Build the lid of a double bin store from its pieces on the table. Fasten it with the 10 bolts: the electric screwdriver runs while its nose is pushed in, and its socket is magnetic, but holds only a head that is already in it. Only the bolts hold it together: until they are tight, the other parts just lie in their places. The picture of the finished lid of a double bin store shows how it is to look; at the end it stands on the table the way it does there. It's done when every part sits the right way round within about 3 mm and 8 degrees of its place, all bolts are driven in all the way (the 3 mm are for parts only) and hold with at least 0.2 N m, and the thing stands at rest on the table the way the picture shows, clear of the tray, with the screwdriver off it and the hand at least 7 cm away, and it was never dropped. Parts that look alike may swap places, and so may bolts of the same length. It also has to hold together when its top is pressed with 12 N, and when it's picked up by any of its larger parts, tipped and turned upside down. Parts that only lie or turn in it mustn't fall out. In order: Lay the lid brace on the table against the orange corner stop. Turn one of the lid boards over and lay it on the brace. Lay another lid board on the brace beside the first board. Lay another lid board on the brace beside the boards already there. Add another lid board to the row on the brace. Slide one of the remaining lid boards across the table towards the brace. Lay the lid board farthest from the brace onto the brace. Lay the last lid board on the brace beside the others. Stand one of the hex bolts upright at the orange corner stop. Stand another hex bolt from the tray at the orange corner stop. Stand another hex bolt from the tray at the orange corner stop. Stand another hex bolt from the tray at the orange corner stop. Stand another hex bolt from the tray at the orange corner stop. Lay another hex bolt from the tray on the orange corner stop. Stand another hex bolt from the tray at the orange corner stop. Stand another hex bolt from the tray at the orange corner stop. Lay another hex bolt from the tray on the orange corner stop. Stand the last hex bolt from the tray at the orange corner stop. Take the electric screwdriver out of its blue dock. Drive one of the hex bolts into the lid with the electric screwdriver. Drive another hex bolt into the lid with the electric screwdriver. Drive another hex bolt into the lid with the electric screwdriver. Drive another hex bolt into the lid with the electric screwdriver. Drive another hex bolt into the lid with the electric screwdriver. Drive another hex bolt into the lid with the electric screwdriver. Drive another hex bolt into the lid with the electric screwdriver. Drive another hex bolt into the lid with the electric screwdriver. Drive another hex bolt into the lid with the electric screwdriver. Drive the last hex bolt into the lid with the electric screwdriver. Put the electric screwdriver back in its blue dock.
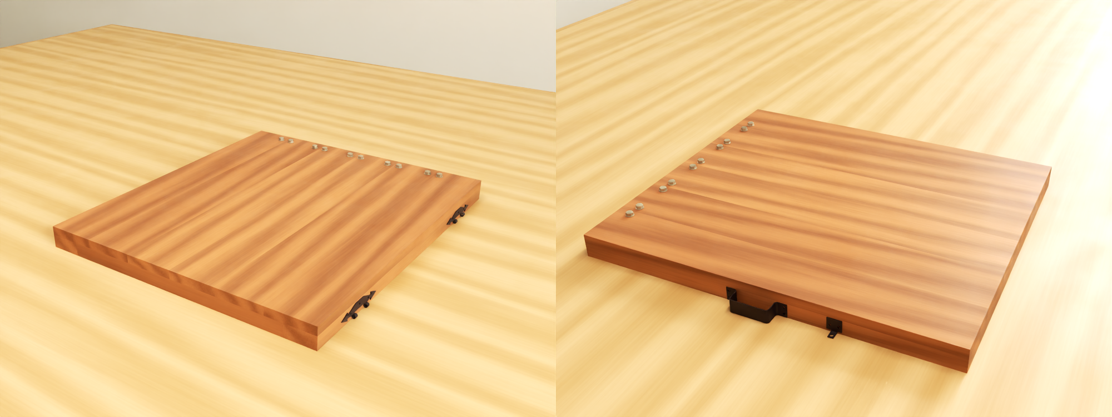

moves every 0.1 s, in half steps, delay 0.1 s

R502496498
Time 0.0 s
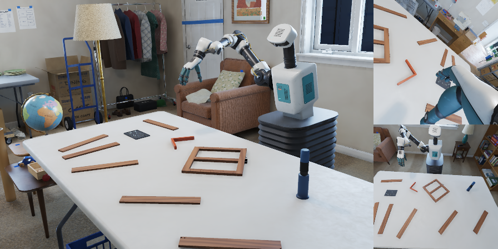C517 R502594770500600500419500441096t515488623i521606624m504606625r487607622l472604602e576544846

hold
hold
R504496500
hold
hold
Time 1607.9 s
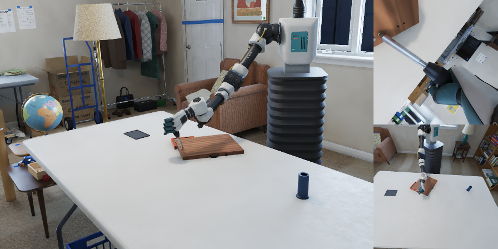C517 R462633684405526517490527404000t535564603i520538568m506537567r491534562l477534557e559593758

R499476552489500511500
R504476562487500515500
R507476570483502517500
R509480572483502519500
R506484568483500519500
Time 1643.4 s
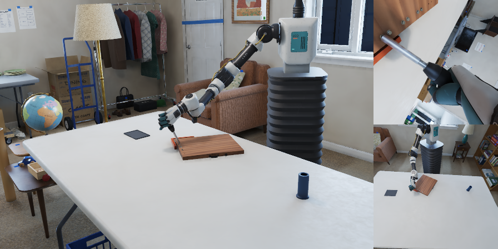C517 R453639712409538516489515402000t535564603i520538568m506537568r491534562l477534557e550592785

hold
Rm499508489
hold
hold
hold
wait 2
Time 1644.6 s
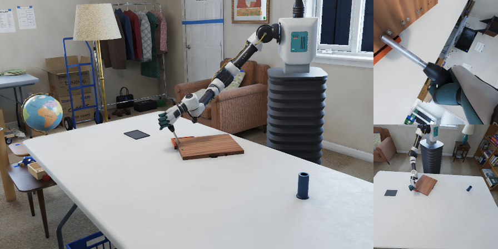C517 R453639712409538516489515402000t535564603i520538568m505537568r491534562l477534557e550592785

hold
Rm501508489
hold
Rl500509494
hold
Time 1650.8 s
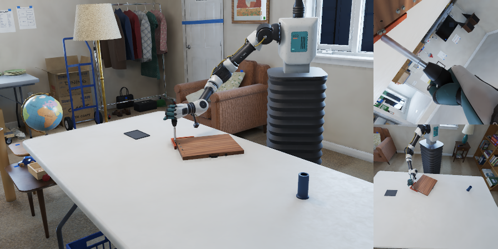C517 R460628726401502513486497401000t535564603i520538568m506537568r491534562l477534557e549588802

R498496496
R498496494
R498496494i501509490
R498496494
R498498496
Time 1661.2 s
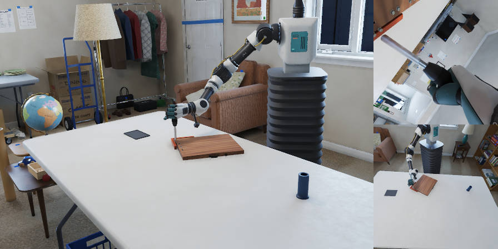C517 R460627724401502513487497401000t535564603i520538568m506537567r490534562l477534557e549589801

R502498494
R502498494
R504498494
R504498494
R504500494
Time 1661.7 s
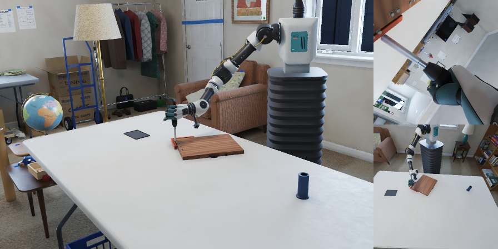C517 R460628723401502513486497401000t535564603i520538568m506537568r491534562l477534557e549590800

R504500496
R504502498m499508489
R502502500
R502502500
R502500500
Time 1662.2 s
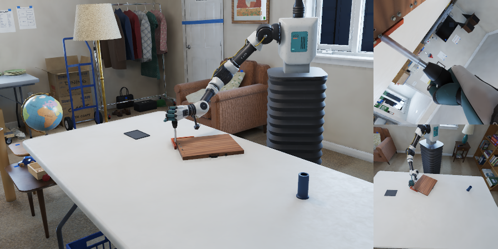C517 R460630722401502514486497401000t535564603i520538568m505537567r491534562l477534557e550591798

hold
Rr499509490
hold
Ri501509490
Rm500509490
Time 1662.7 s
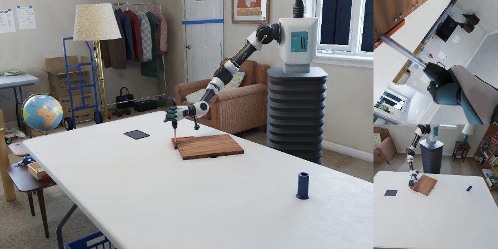C517 R460630722401502513487497401000t535564603i520538568m505537567r491534562l477534557e550591798

hold
hold
hold
Rm501508489
hold
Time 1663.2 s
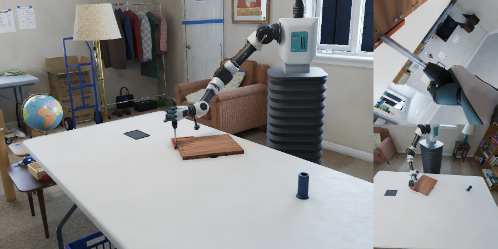C517 R460630722401502513486497401000t535564603i520538568m505537568r490534562l477534557e550591798

hold
hold
R502498500
R500502500
R500506502
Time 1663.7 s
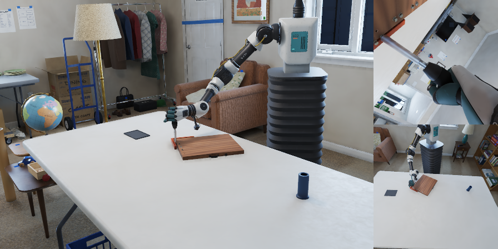C517 R460630722401502513486497401000t535564603i520538568m506537568r490534562l477534557e550591798

R500508502m500508489
hold
hold
R502502500i502509489
hold
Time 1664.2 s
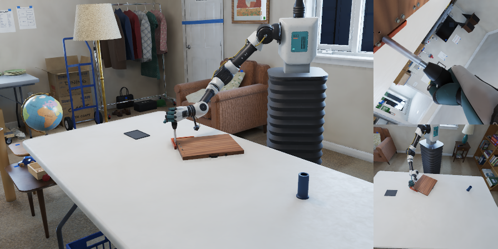C517 R460631723401503513487497401000t535564603i520538568m506537568r490534562l477534557e550591797

R504498500
R506494500
R506494502
R506496500
Rr500509489l499509495
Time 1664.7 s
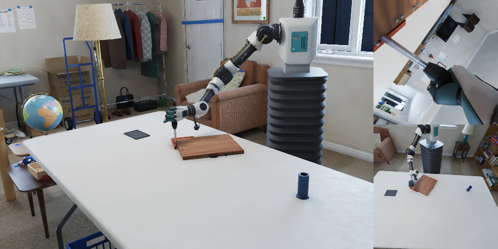C517 R460631723401503513487497401000t535564603i520538568m506537567r491534562l477534557e550591798

Ri501509489m499508489
hold
hold
hold
hold
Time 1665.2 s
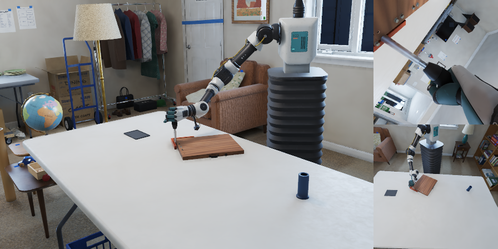C517 R460631722401502513486497401000t535564603i520538568m505537567r491534562l477534557e550591798

Rr499509489
Rm500509489
hold
hold
hold
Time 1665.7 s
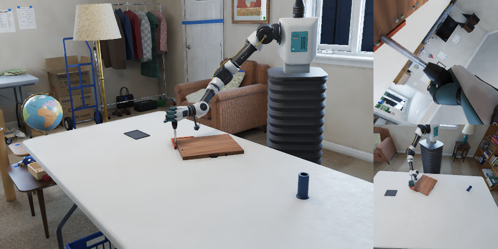C517 R460631722401502514486497401000t535564603i520538568m505537567r490534562l477534557e550591798

hold
Rm501509490
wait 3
R504494500
R504490500l500508494
R504482500
R502476500m500508489
R502470500
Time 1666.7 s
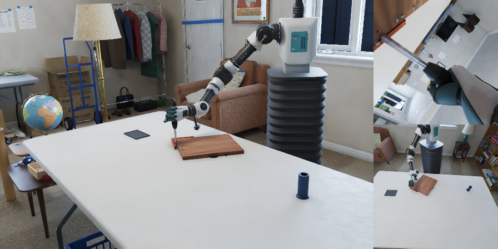C517 R460629723401502513487497401000t535564603i520538568m506537568r490534561l477534556e550590799

R504470500r500509490l500509495
R513474507
R523482515i501509489
R529490520
R529496520r499509490
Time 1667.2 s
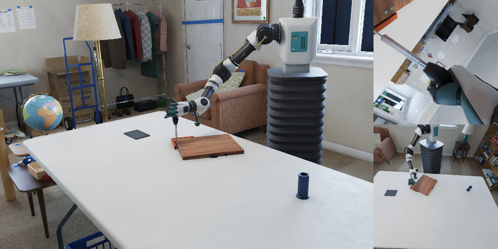C517 R463625725401502513487497401000t535564603i520538568m506537567r491534562l477534556e548587805

R523500515
R515502509
R508502503m499509490
hold
hold
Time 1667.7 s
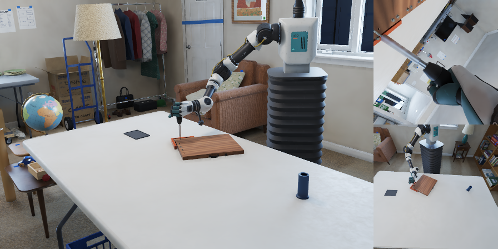C517 R467626728401502513487497401000t535564603i520538568m505537567r491534562l477534556e549587808

hold
hold
Rl500509495
hold
hold
Rm500508489
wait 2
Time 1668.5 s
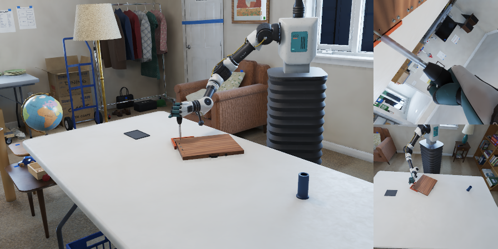C517 R467626728401502513487497401000t535564603i520538568m505537567r491534562l477534557e549587808

hold
hold
Rm501509490
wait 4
Rl500509496
hold
Rm500508489
hold
hold
R500496496
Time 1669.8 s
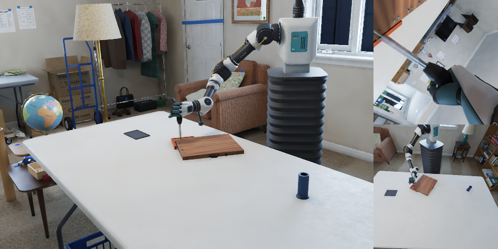C517 R467626728401502513487497401000t535564603i520538568m506537568r491534562l477534557e549587808

R500496494
R499496492m499508489
R498494494l499508495
R498494494
R498496494
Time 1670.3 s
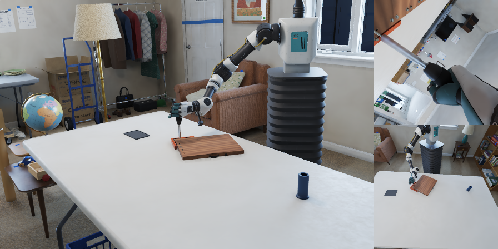C517 R466626726401502514486497401000t535564603i520538568m505537567r490534562l477534557e549587807

R500498494
R500496494
R499494492i501509490l500509494
R497494492m500509489
R498496494
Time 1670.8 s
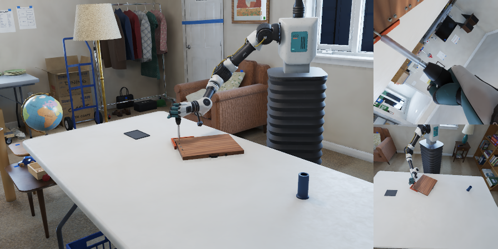C517 R465626725401502513486497401000t535564603i520538568m505537567r490534562l477534557e549588805

R498496494
R500498494
hold
R502500498m501509490
R502500500
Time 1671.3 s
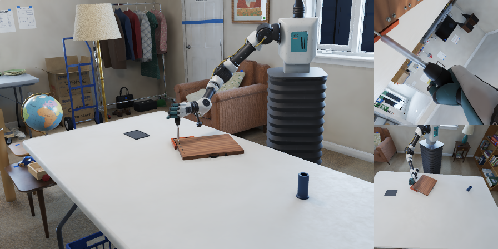C517 R464627724401502513486497401000t535564603i520538568m506537568r490534562l477534556e550589804

R502500500
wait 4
Rm500508489
Rl500509495
hold
Ri502509489r500509490
hold
hold
hold
Rm499508489
hold
R502498500i501509489
hold
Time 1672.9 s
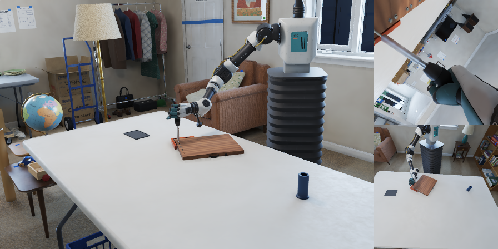C517 R464627724401502513487497401000t535564603i520538568m505537567r491534562l477534557e550589803

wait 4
Rm500509489
hold
Rr499509489
hold
hold
hold
Ri501509489m501509490
hold
R504498498
R504502498
R502506500
R498506500
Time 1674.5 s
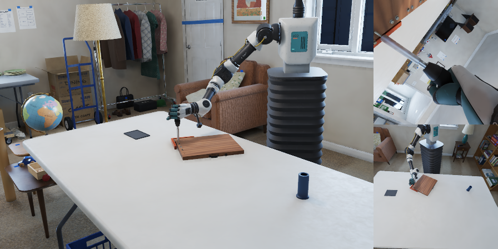C517 R464628724401502513487497401000t535564603i520538568m506537568r491534562l477534557e550590803

R498506500m500508489
R500506500
R502508500
R502508500
R502508500
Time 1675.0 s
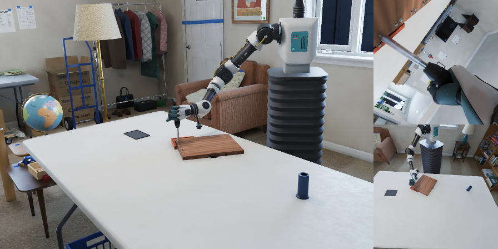C517 R464630724401502513487497401000t535564603i520538568m506537567r490534562l477534557e551590801

hold
Rm500509489
hold
hold
R504504502
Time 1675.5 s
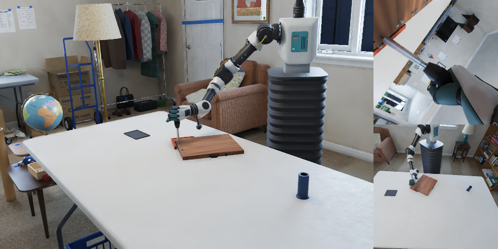C517 R463630724401503513487497401000t535564603i520538568m506537567r490534562l477534557e551590801

hold
R504506500
hold
hold
hold
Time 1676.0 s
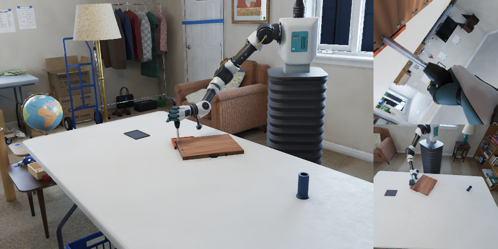C517 R464631724401503513487497401000t535564603i520538568m506537567r490534562l477534557e551591801

hold
hold
hold
R504504502
hold
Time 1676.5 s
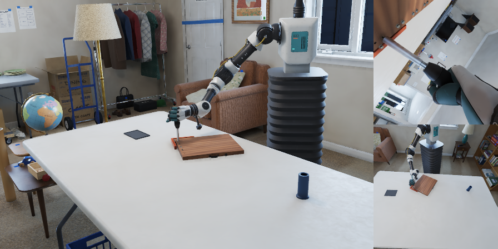C517 R464631724401503513487497401000t535564603i520538568m506537567r490534562l477534557e551591801

R504506500
Rm499509490
Rl499509496
hold
hold
